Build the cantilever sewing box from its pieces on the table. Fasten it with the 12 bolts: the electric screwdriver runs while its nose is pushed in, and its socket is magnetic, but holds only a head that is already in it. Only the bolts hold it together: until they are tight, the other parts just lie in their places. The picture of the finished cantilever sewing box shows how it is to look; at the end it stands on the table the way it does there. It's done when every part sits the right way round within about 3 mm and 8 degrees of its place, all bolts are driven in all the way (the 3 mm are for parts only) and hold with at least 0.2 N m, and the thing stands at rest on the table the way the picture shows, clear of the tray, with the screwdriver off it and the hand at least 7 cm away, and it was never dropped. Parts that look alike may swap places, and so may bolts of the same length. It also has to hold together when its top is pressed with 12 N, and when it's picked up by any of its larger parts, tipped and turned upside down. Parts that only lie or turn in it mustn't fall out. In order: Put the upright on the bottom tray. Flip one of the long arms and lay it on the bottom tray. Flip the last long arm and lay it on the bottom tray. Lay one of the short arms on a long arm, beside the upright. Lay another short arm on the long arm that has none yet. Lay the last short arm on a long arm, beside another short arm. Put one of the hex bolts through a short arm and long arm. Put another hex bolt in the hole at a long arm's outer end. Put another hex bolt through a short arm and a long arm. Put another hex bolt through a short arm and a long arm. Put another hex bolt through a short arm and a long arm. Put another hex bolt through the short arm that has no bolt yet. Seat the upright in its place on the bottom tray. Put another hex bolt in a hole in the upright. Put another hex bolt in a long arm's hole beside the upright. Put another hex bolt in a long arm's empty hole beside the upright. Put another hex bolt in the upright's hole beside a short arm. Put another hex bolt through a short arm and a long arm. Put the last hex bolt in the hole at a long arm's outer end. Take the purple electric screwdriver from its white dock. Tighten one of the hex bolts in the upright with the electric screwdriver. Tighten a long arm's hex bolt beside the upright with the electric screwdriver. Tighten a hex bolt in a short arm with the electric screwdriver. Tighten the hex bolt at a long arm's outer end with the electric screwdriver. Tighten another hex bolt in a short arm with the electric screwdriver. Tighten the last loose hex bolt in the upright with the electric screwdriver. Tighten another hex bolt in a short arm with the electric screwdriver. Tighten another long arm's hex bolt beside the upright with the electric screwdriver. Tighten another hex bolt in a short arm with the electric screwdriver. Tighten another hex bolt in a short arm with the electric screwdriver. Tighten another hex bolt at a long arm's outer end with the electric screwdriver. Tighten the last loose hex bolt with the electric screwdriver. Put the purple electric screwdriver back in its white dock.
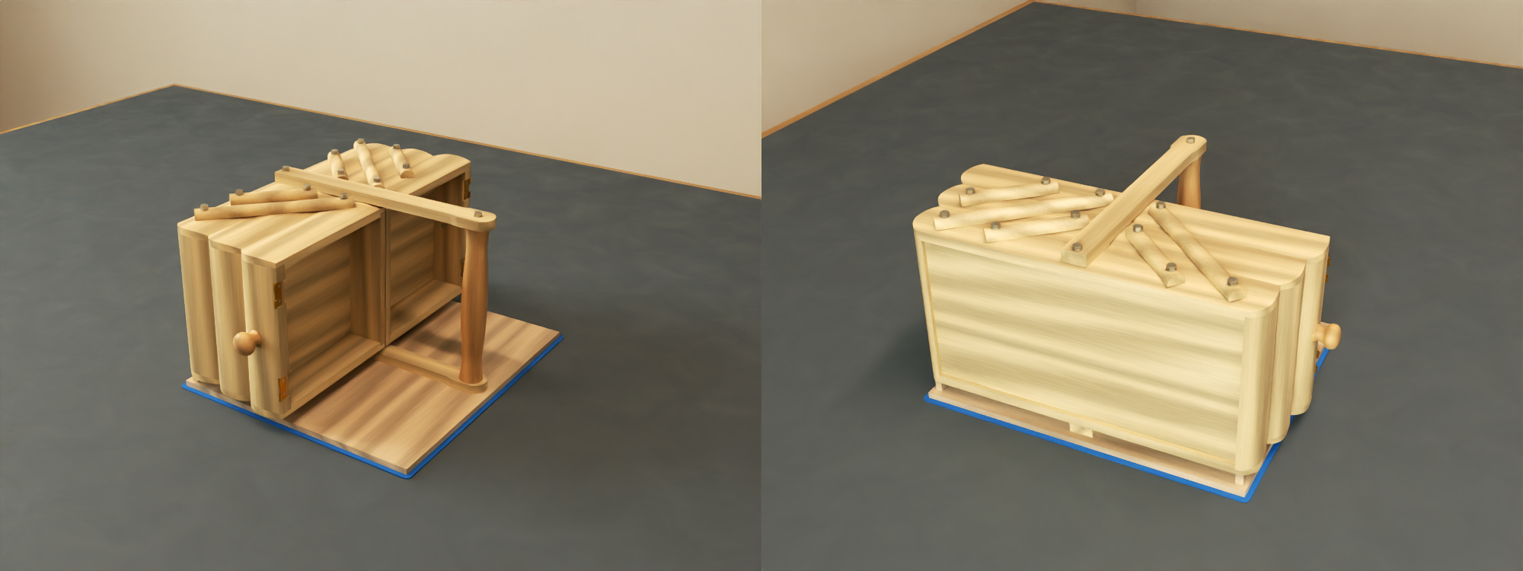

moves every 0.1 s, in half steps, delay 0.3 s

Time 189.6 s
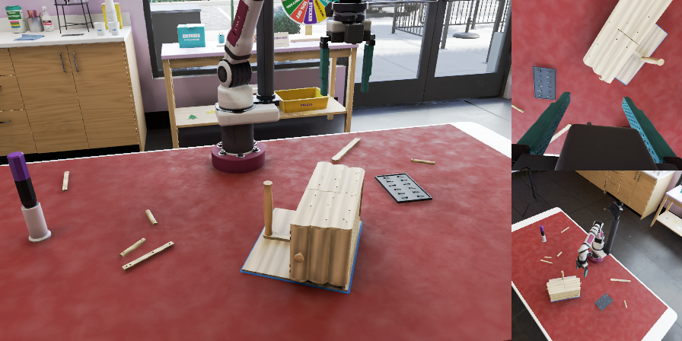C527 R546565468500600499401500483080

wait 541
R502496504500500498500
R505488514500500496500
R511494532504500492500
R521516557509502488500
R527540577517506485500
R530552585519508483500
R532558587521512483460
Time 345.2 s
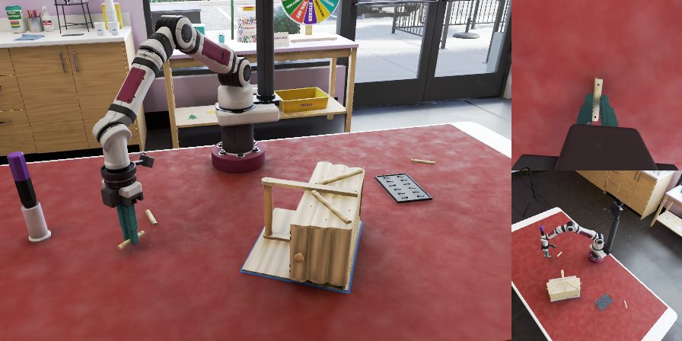C527 R427635440498600498419500559010

R588438502502512496500
R598452502504510496500
R604464499506508496500
R606470499506508496500
R606474499504506496500
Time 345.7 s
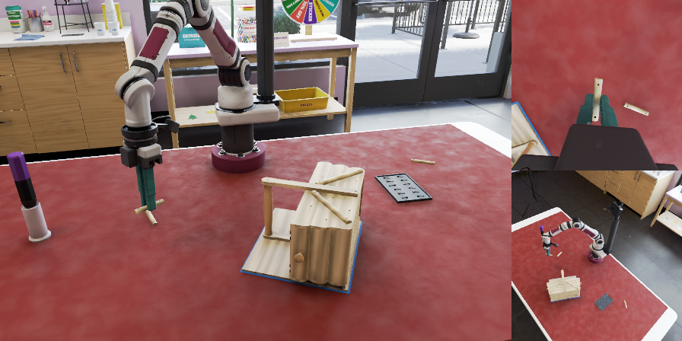C527 R442615441497600496430501571010

R606474499504506498500
R606476499
R606476501502504498500
R608478503500506498500
R608474503498506498500
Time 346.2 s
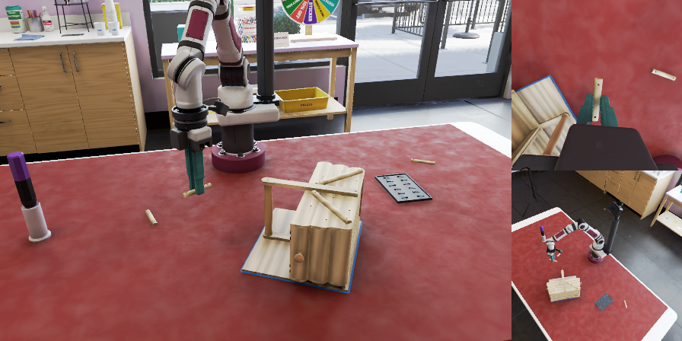C527 R469607441498600500434499576010

R608472501498504496500
R608472501498504496500
R610472501498506496500
R608472499496506496500
R608472499496506494500
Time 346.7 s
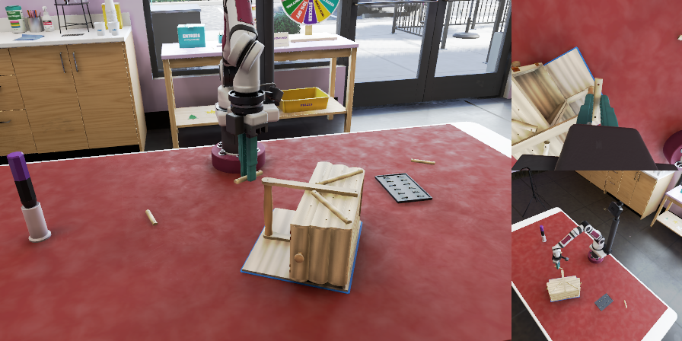C527 R496600442498600499438499578010

R608474501496508494500
R608480501496508494500
R606498501498508496500
R600518502502510496500
R572538499504512498500
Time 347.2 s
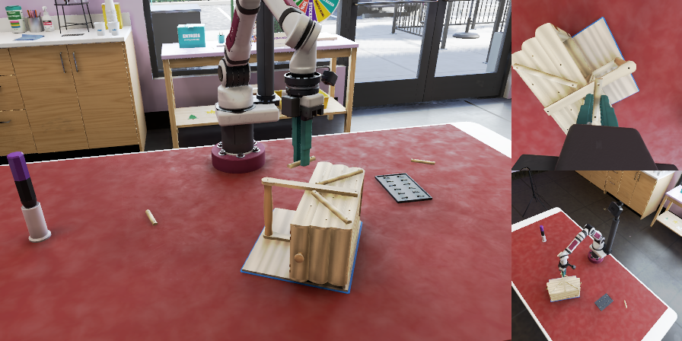C527 R524593442500600496443503582010

R544550498506514500500
R520548499506510502500
R508536500
R502524500
R502516500
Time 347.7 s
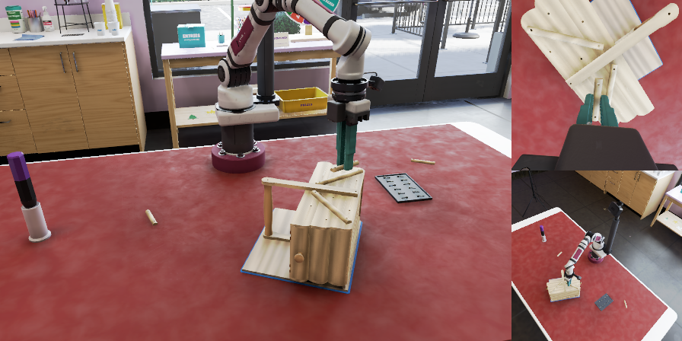C527 R544598442500600498451502587010

R502510500500502500500
R500506498
hold
hold
hold
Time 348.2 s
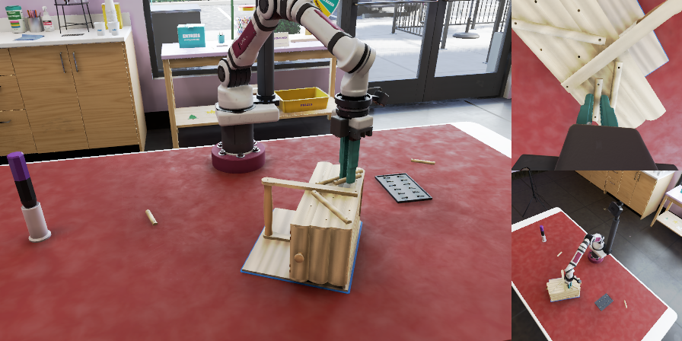C527 R545605442500600500453500588010

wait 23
R500502502
hold
R502504502
R500504500
R500506500
hold
